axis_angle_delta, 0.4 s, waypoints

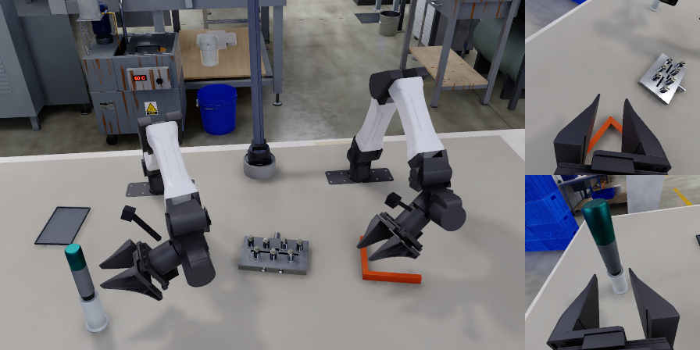R 528 -347 139, 21 -88 -42, -97 -23 -1, 52. L 481 201 107, 29 -71 -64, -93 -36 -2, 40. Camera 1211 -80 847, -81 6 -58, 8 100 -1

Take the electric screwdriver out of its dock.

right position: 0.8 -5.0 -0.3; rotation: -0.38 0.66 -0.64 0.6; gripper: 4.6
